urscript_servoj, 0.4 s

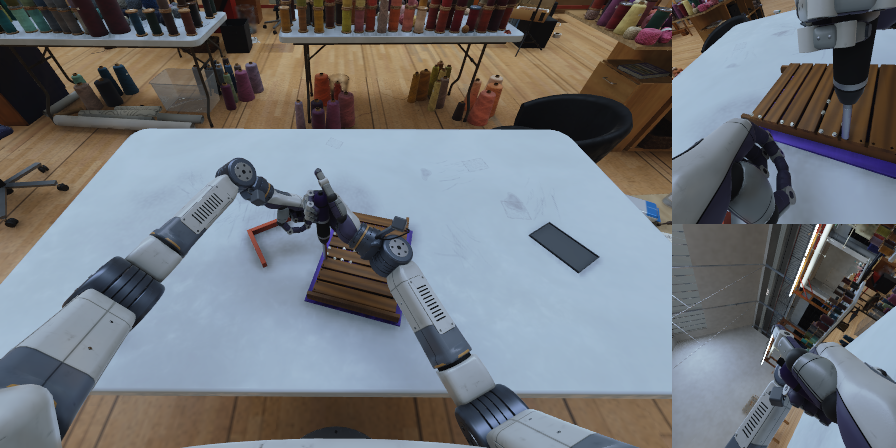R joints 14 5 -26 91 117 -36 -7, 520 83 243, -19 95 25, 97 14 20, 0, tips 67 96 78, 21 37 77, 5 36 75, -11 34 72, -29 45 71. L joints 50 22 -46 59 84 -73 -38, 605 96 56, -31 -17 -94, -49 87 0, 0, tips 18 -41 106, 20 -52 107, 7 -45 62, -10 -43 56, -22 -42 51. Torso joints 700. Base. Head 0 49. Camera 127 0 648, 65 0 -76, 0 -100 0
servoj([0.2488, 0.0942, -0.4460, 1.5838, 2.0402, -0.6318, -0.1138]) # right
rq_move(255) # right
set_thumb([0.067, 0.096, 0.078]) # right
set_index([0.021, 0.037, 0.077]) # right
set_middle([0.005, 0.036, 0.075]) # right
set_ring([-0.011, 0.034, 0.072]) # right
set_little([-0.029, 0.045, 0.071]) # right
servoj([0.8709, 0.3767, -0.7989, 1.0291, 1.4639, -1.2699, -0.6563]) # left
rq_move(255) # left
set_thumb([0.018, -0.041, 0.106]) # left
set_index([0.020, -0.052, 0.107]) # left
set_middle([0.007, -0.045, 0.062]) # left
set_ring([-0.010, -0.043, 0.056]) # left
set_little([-0.022, -0.042, 0.051]) # left
set_torso([0.700])
set_base([0.000, 0.000, 0.0000])
set_head([0.0012, 0.8620])

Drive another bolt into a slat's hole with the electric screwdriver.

servoj([0.2401, 0.0836, -0.4378, 1.5707, 2.0500, -0.6410, -0.1285]) # right
set_thumb([0.064, 0.096, 0.080]) # right
set_index([0.021, 0.036, 0.072]) # right
set_middle([0.005, 0.038, 0.068]) # right
set_ring([-0.012, 0.036, 0.065]) # right
set_little([-0.029, 0.044, 0.069]) # right
servoj([0.8725, 0.3750, -0.7989, 1.0244, 1.4644, -1.2707, -0.6583]) # left
set_thumb([0.019, -0.046, 0.103]) # left
set_index([0.020, -0.048, 0.105]) # left
set_little([-0.021, -0.041, 0.051]) # left
set_base([0.000, 0.000, -0.0002])
set_head([0.0037, 0.8620])
